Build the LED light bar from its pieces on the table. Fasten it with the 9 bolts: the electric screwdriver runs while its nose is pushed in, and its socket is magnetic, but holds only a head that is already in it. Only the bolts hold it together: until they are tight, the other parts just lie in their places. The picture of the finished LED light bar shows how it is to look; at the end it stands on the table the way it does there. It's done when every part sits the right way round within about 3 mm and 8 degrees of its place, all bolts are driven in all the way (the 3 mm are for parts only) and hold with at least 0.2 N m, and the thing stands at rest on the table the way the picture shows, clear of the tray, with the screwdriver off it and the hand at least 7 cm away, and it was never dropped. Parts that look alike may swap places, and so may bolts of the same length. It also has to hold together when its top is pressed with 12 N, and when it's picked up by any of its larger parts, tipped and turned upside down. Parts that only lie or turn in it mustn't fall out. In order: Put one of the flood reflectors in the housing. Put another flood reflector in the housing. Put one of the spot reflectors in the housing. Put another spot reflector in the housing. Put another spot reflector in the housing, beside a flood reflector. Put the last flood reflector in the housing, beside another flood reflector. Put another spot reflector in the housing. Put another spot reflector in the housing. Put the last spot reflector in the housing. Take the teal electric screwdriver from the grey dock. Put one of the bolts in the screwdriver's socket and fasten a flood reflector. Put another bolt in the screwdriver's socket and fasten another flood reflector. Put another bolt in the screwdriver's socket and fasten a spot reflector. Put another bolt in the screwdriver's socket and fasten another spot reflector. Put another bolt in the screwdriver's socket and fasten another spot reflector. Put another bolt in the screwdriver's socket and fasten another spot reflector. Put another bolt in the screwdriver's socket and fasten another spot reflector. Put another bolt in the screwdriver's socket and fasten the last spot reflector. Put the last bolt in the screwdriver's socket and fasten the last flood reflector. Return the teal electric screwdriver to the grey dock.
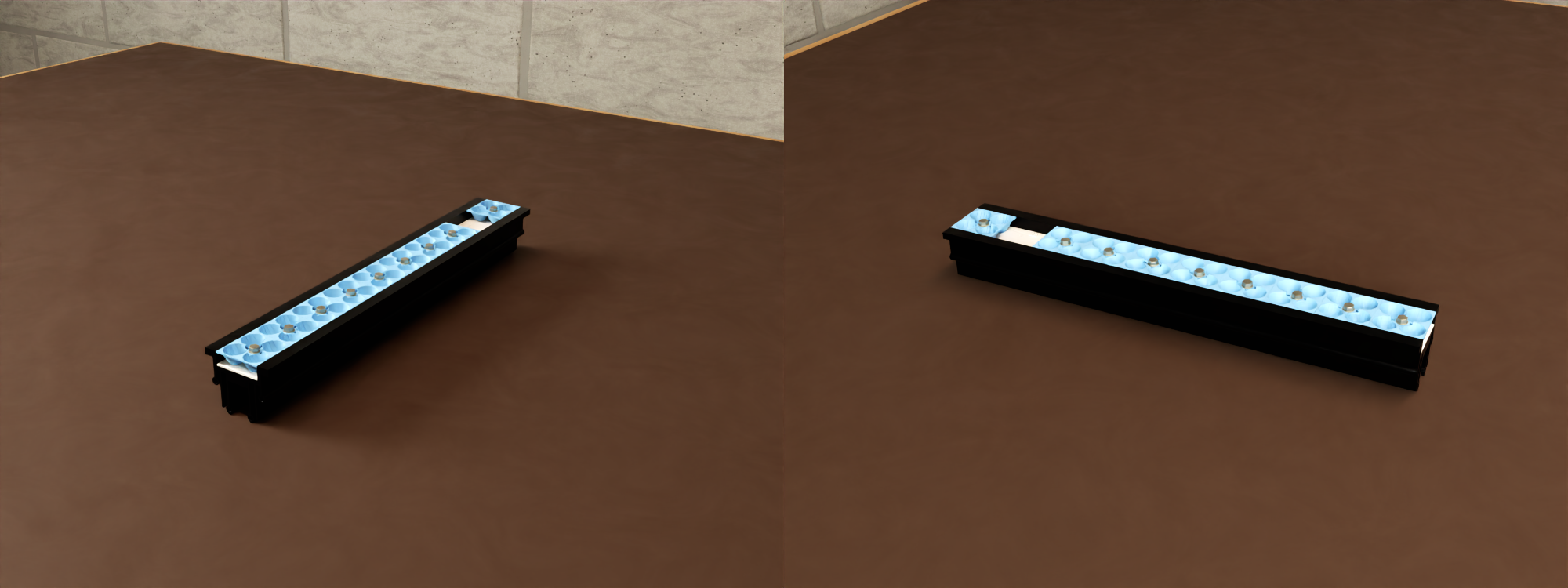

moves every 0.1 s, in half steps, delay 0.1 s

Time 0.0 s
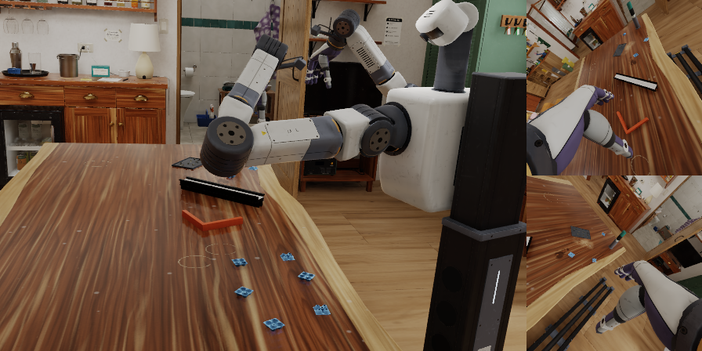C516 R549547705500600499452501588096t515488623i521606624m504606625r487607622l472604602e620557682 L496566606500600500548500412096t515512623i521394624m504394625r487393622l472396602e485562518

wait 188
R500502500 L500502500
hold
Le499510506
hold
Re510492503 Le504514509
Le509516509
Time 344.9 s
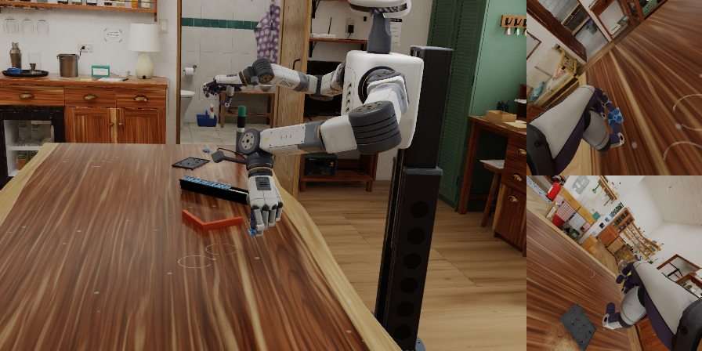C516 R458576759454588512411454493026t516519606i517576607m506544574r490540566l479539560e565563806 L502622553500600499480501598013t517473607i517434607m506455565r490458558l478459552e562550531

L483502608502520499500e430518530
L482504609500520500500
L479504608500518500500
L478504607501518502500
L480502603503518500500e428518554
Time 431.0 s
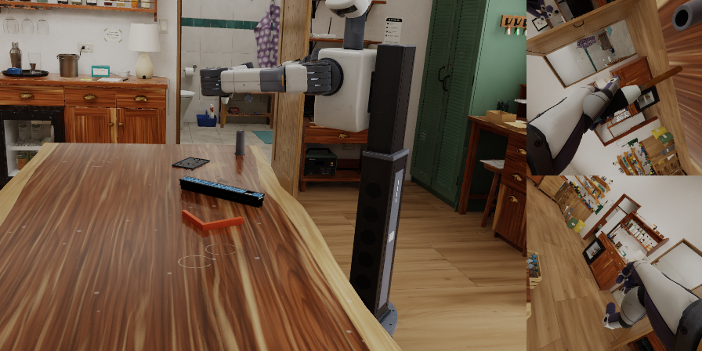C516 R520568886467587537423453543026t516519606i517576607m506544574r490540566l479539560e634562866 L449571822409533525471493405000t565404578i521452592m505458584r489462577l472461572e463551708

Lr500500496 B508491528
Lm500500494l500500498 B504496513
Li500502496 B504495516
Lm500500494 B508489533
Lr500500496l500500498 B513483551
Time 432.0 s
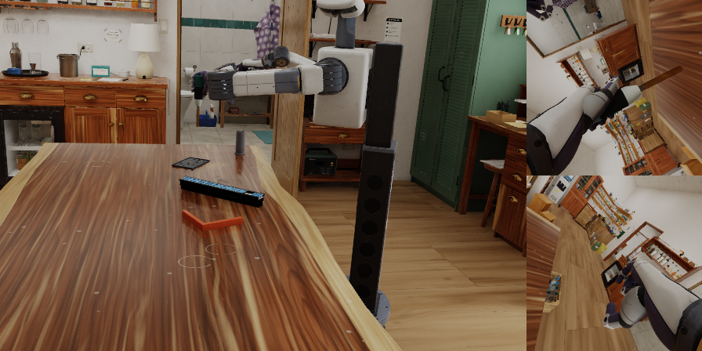C516 R476567877458587526414453519026t516519606i517576607m506544574r490540566l479539560e592562890 L426571795406533499499493400000t565404578i521454592m505460584r489463576l472462571e472551690

Ll500500498 B502495513
Li500502496r499500496 B504491524
L500498500500500497500m500500494 B508483543
Ll500500498 B510477556
Li500502496r500500496 B509475561
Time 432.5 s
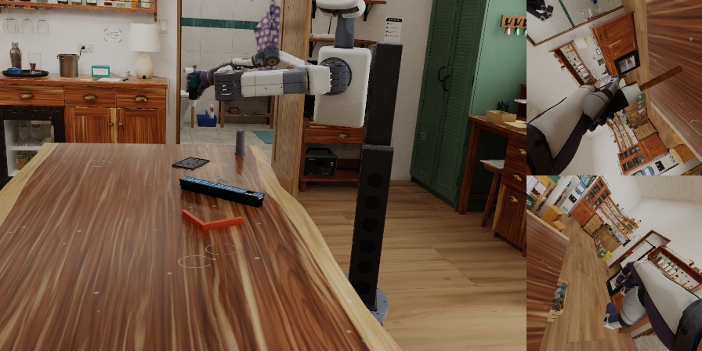C516 R464567871456587522413452511026t516519606i517576607m506544574r490540566l479539560e581562894 L422571785406534490508494401000t565404578i521455591m505460583r489464575l472463571e476551686

Lm500500494 B507477556
Lr500500496l500500498 B505482544
L505496497i500502496r500500495 B503490525
Lm500500494 B501495514
Ll500500498 B501492518
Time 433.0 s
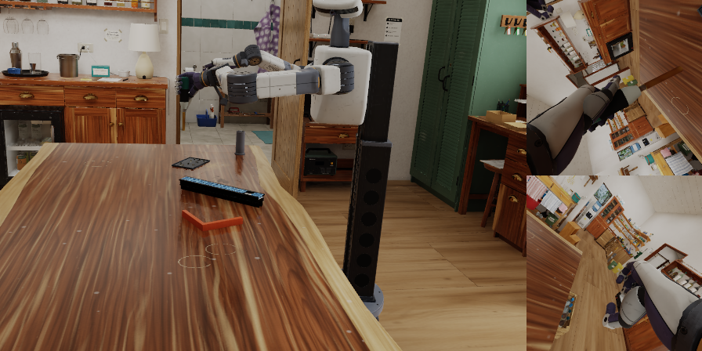C516 R445567861453587515412453497026t516519606i517576607m506544574r490540566l479539560e554562902 L417571769409534476523493403000t565404578i521455591m505461583r489465574l473463570e487551678

Li500502496 B503485535
Lm500500494 B504477552
Ll500500498 B504474560
L498500501i500502496 B503474560
Lm500500493 B501478550
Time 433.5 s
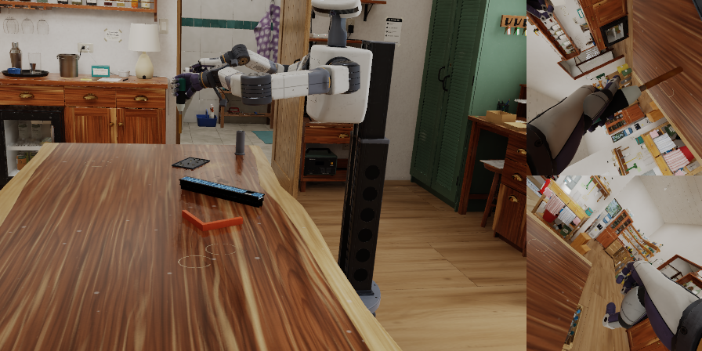C516 R428568846451587506414453482026t516519606i517576607m506544574r490540566l479539560e528562905 L416571751415534460540493409000t564404578i521456591m505462582r489465574l473464570e502551673

Ll500500498 B500485534
Li500502495r500499495 B500493516
B500495514
Ll500500497 B499489527
Lr499499495 B498480546
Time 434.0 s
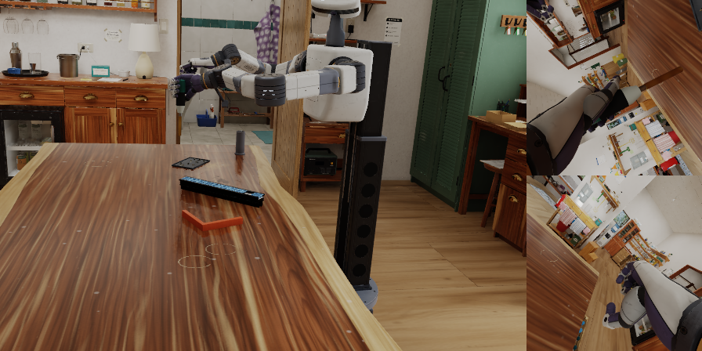C516 R422567836451587502416453473026t516519606i517576607m506544574r490540566l479539560e515562905 L419571740419534452549494413000t564404578i521457590m506463581r489466573l473465569e511551672

B498474558
B497473561
Lr500499495 B496476554
B496482540
B497491522
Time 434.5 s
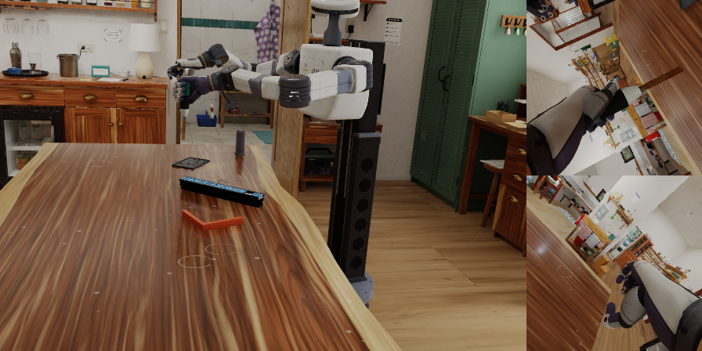C516 R412568818451587493422453459026t516519606i517576607m506544574r490540566l479539560e493562902 L426571723429534438564493423000t564403578i521457590m506463581r489466573l473465568e528551672

B498495513
B498492521
B495484539
B492477555
B491474562
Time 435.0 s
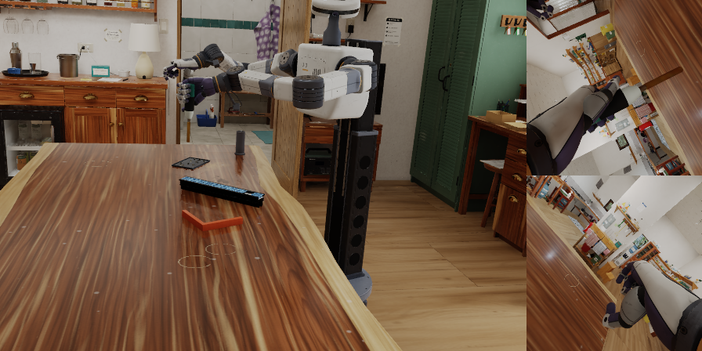C516 R409567806452587488427453451026t516519606i517576607m506544574r490540566l479539560e482562899 L433571714436534432571493430000t564403578i521457590m506463581r489466573l473465568e539551673

B490475560
B491481548
B494488531
hold
hold
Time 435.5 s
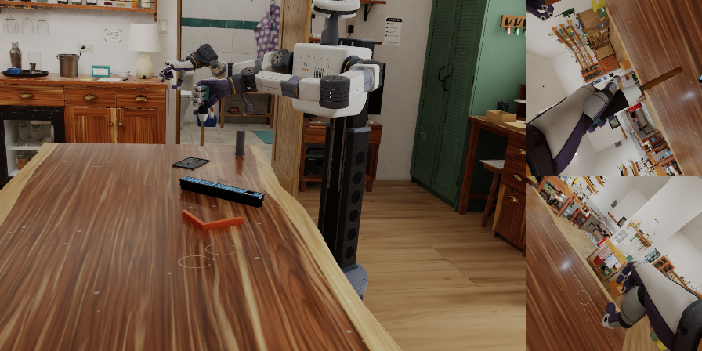C516 R408567789455587480436453440026t516519606i517576607m506544574r490540566l479539560e462562891 L448571701448534422582493443000t564403578i521457590m506463581r489466573l473465568e561551680

hold
hold
hold
hold
hold
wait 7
